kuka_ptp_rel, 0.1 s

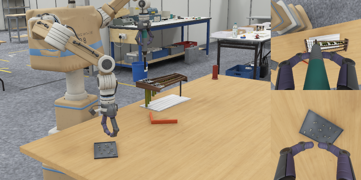R joints 92 41 -126 81 -54 4 -16, 426 -383 66, 4 -2 -100, -84 54 -4, 10, tips 0 -13 130, 0 13 130. L joints 142 38 -118 126 -72 34 59, 312 266 345, 1 0 -100, 42 91 1, 24, tips 0 21 130, 0 -19 130. Torso joints 542. Base. Camera 1088 -1554 640, -40 87 -27, 91 41 -3

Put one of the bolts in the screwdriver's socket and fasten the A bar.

R: PTP_REL {A1 0.62, A2 1.47, A3 -0.09, A4 1.78, A5 0.22, A6 -1.30, A7 -8.59}
R: GRIP(9.2)
L: PTP_REL {A1 0.87, A2 -0.12, A3 0.22, A4 -0.51, A5 -0.50, A6 1.09, A7 -0.47}
L: GRIP(8.9)
SET_torso({t1 -5.9})
